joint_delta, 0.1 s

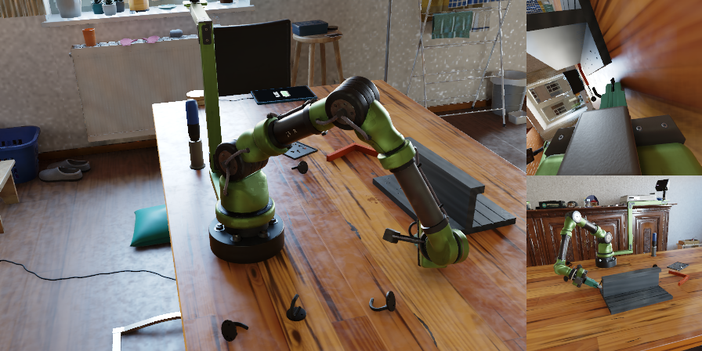R joints 53 53 10 98 20 86 -84, 364 -129 780, 24 84 -49, -14 -47 -87, 3. Camera -171 -1057 1447, 18 88 -44, 97 -22 -4

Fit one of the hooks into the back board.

R500500500500500501500515
